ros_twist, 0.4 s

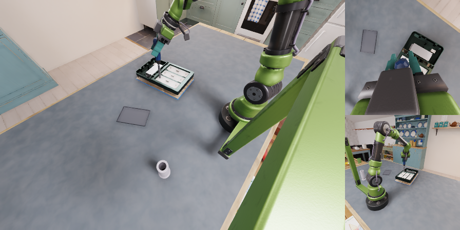R 469 79 214, 39 40 -83, 75 -66 3, 33. Camera 27 448 533, 36 -41 -84, -75 -67 0

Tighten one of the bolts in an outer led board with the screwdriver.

twist: {linear: {x: 0.000, y: 0.000, z: -0.004}, angular: {x: 0.00, y: 0.00, z: 0.00}}
gripper: {position: 0.000}
